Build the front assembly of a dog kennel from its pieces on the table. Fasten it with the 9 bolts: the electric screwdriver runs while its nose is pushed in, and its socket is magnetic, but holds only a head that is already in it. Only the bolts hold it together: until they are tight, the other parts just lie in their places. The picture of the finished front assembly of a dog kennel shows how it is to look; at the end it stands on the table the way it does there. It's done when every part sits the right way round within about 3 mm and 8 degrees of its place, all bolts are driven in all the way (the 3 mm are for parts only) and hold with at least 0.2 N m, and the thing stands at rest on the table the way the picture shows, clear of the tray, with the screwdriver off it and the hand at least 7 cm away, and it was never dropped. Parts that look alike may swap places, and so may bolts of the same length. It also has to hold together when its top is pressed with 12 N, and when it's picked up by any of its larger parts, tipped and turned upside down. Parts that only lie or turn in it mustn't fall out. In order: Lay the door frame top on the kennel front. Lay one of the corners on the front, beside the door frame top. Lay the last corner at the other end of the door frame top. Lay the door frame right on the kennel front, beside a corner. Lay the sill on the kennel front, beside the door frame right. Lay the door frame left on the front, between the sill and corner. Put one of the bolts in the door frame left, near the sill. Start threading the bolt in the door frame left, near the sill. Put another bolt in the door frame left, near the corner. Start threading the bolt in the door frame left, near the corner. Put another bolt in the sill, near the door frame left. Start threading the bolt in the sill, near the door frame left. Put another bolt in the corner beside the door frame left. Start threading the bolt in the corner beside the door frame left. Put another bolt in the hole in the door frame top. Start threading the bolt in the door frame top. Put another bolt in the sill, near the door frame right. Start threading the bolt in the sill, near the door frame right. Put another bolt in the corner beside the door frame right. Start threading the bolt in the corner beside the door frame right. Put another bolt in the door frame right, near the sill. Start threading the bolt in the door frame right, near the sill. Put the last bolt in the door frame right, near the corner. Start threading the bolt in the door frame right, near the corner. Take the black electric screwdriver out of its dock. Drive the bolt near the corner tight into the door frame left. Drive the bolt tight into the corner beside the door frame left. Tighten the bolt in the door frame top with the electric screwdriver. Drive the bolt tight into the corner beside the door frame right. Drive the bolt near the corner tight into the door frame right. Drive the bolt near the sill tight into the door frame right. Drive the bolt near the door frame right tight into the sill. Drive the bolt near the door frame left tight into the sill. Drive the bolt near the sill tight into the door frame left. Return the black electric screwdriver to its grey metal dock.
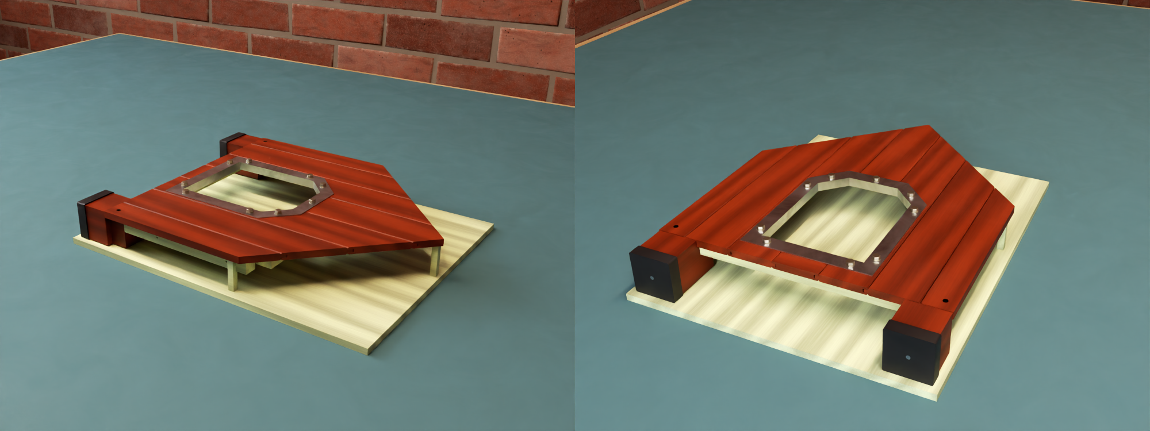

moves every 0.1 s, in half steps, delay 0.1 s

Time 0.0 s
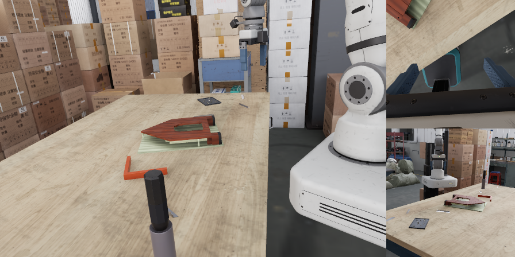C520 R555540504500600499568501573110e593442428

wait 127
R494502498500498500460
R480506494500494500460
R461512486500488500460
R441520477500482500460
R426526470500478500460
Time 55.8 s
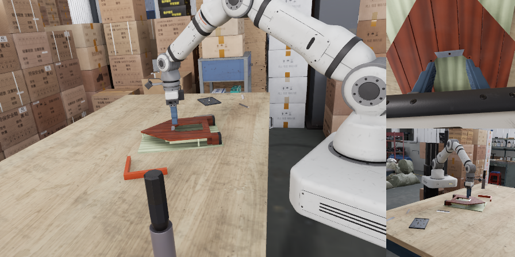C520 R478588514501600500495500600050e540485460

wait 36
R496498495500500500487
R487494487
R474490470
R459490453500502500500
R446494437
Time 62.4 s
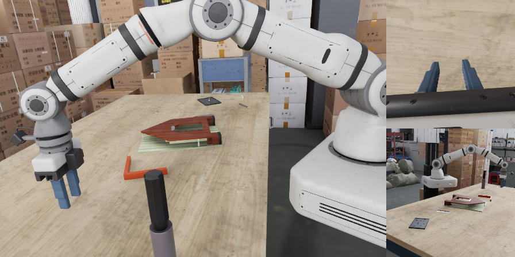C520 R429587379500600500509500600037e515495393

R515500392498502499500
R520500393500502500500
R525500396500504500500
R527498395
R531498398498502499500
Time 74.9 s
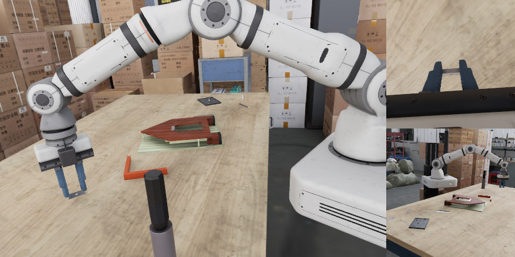C520 R429586395500600499586501552028e515494400

R510500610501530498500
R514498611501530498500
R517498610502530501500
R523500609502530501500
R526500607500530500500
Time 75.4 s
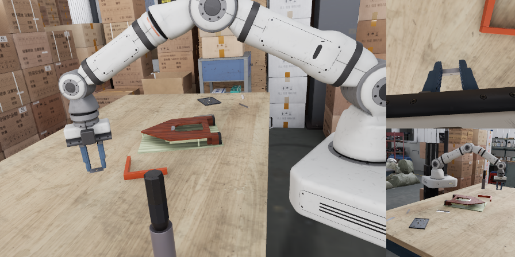C520 R432586422500600500596500529028e516491412

R530498605500532500500
R533498602500532500500
R537498600500530500500
R541498600500530500500
R545498601501532498500
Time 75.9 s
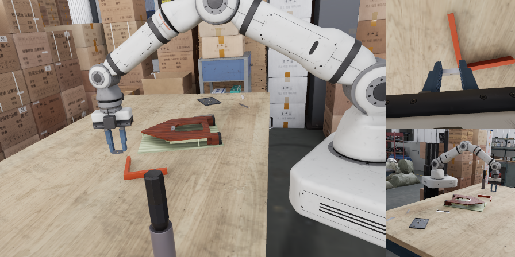C520 R441586449500600499600500500028e521488426

R549500599501532498500
R552502595502532501500
R555502593502532501500
R560498594500530500500
R562500590501530498500
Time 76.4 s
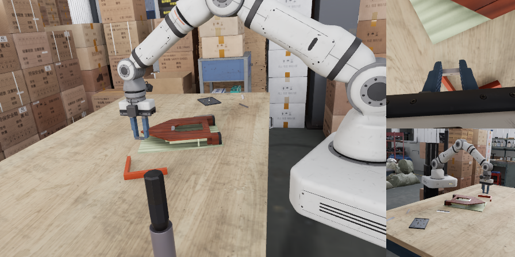C520 R455587475499600499596500471028e528484439

R563500589501532498500
R568500582500532500500
R570498579500532500500
R568500570500530500500
R561504563501526498500
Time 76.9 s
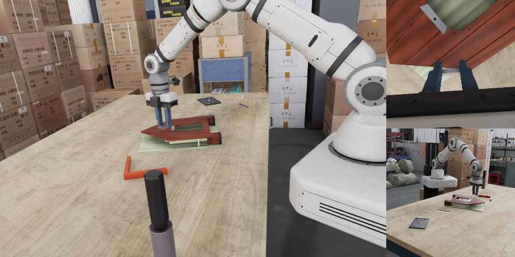C520 R472586497500600499583500445028e537481450

R548506550501520498500
R535504534502514501500
R520502516502508501500
hold
hold
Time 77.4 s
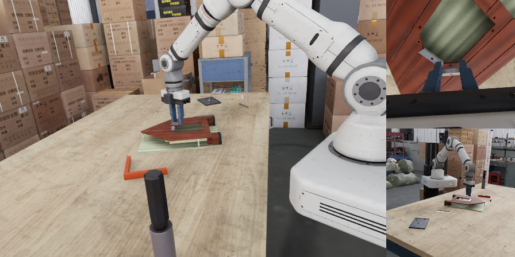C520 R482588506499600500575500434028e542479456

R500500500
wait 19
R500502500
R500510500
R500518500
R497524501
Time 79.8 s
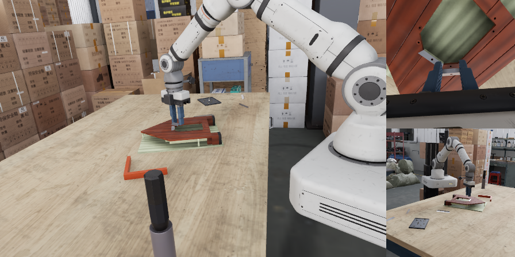C520 R482589506500600500575500434028e542479456

R497526501
R500520500
R503512499
R503504499
R500502500
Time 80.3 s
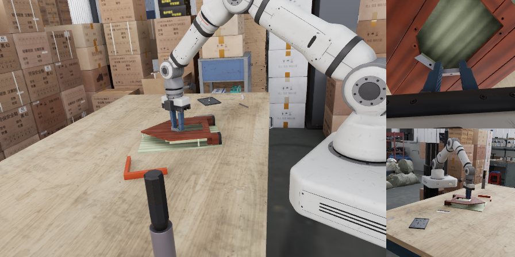C520 R482594506500600500575500434028e541482457

hold
hold
hold
hold
hold
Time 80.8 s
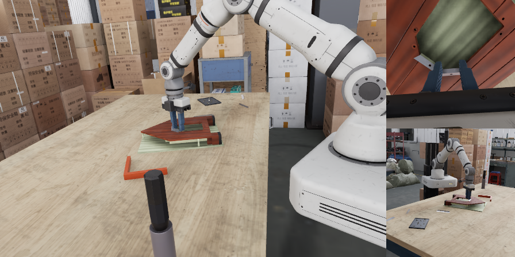C520 R482594506500600500575500434028e540482458

R500498500500500500505
hold
hold
R501500498
R501494498
R500484500
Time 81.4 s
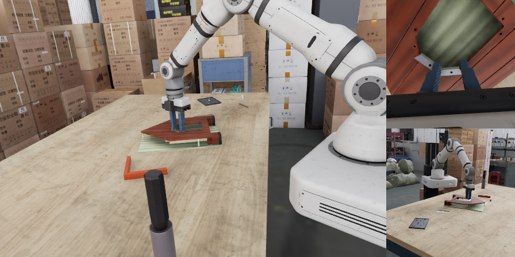C520 R482594506500600500575500434033e541482457

R500474500
R500470500
R501476498
R500486500
R500496500
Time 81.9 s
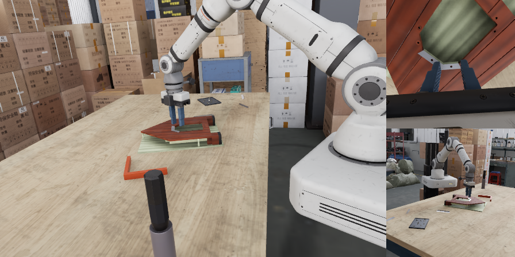C520 R482589506500600500575500434033e542480456

hold
hold
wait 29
R502502501500500500467
R503506502
R505510503
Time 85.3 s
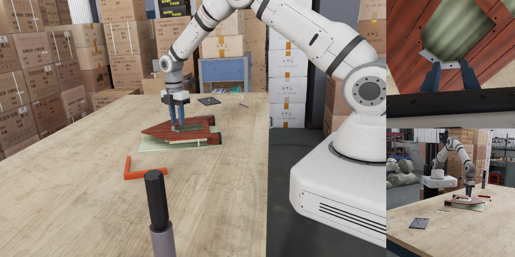C520 R482589506500600500575500434025e542480456

R504516505
R504520505498502499500
R503524502
R503522499499500502500
R501518498
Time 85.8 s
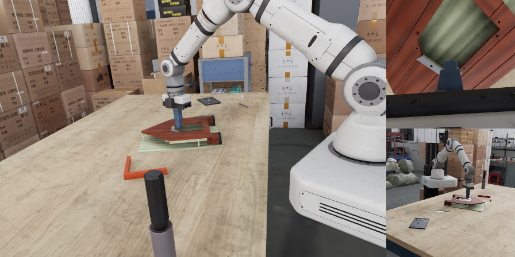C520 R483594507500600499574499433000e541482458

R502512501
hold
hold
hold
hold
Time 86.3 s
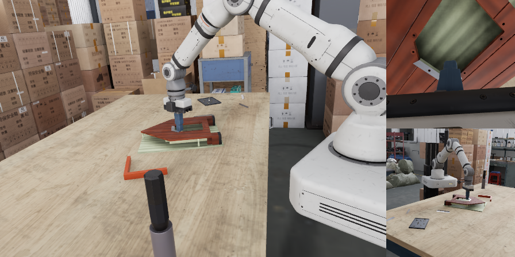C520 R483596507499600499575500433000e541483459

hold
R498500499
R495498497
R493498496
R493498496
R495500497
R497500498
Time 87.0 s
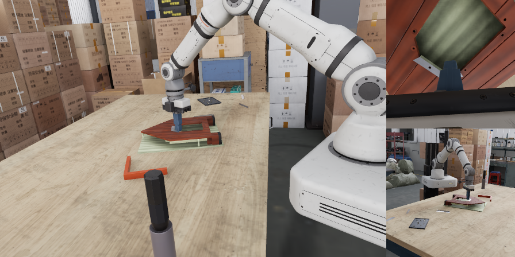C520 R482596507499600499575500433000e540483458

hold
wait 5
R500498500
R503494502
R506484506500500500538
R506474509
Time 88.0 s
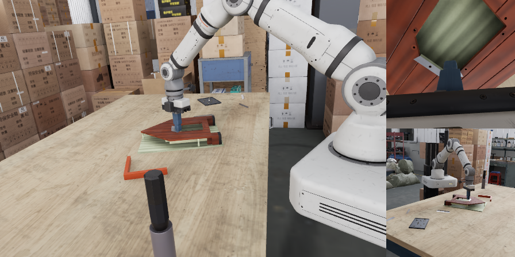C520 R482595507499600499575500433000e541483458

R504468508
R505470503
R503480502
R502490501
hold
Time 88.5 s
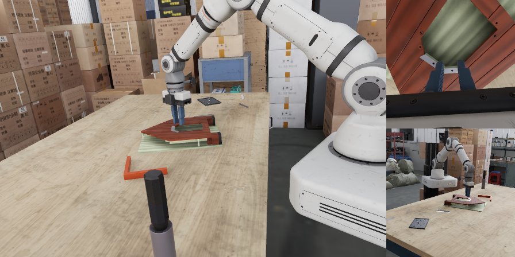C520 R483589508499600499575500433027e543480457

hold
hold
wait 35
R500492500
R500478500
R500460500
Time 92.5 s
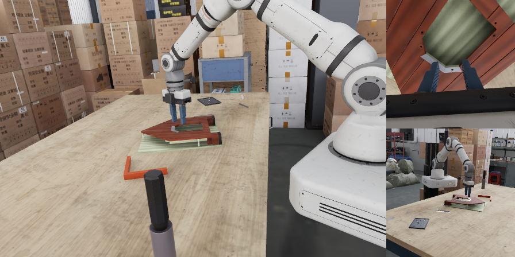C520 R483587508499600499575500433038e543480457

R499442497
R496434492
R487434484500496500500
R475446469501492498500
R461462450501490498500
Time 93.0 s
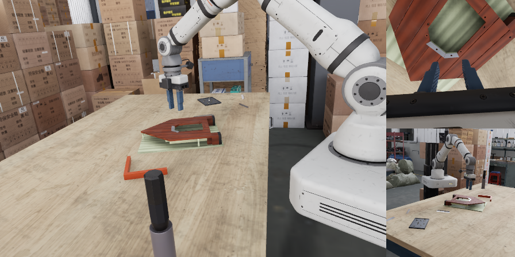C520 R481572506499600499576500435038e546474453

R452478431500486500500
R446488420500484500500
R444496411500482500500
R445500407500482500500
R448500405497482501500
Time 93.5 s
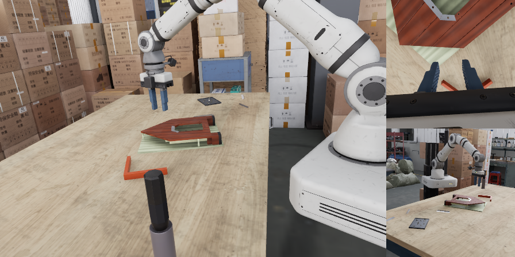C520 R468568486500600500584500446038e541471444

R451500404497482501500
R455500402500480500500
R461498401500482500500
R462496399500482500500
R463498398499482502500
